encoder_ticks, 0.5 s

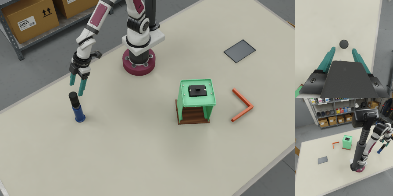R joints 72 8 115 -21 44 13, 97 -393 989, 0 -36 -93, -100 0 0, 56. Camera 899 -643 2135, -43 33 -84, 61 79 0
2872,2137,3358,1806,2544,2197,56

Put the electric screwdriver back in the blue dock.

done
